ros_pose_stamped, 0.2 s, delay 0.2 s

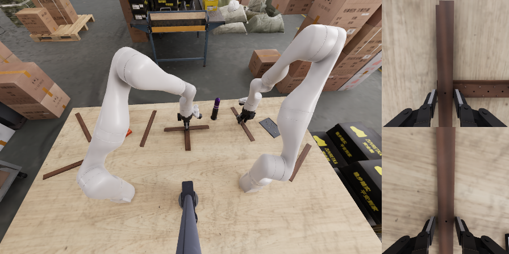R 468 -414 27, 0 0 -100, 21 -98 0, 38. L 441 -16 46, 0 1 -100, -100 0 0, 33. Camera -89 -5 814, 56 -4 -83, -7 -100 0
right_pose: {position: {x: 0.4685, y: -0.4136, z: 0.0270}, orientation: {x: 0.994, y: 0.106, z: -0.002, w: 0.000}}
right_gripper: {position: 0.0377}
left_pose: {position: {x: 0.4412, y: -0.0157, z: 0.0460}, orientation: {x: -0.708, y: 0.706, z: 0.004, w: 0.002}}
left_gripper: {position: 0.0330}

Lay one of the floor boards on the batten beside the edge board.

right_pose: {position: {x: 0.4686, y: -0.4135, z: 0.0266}, orientation: {x: 0.994, y: 0.106, z: -0.001, w: 0.000}}
right_gripper: {position: 0.0202}
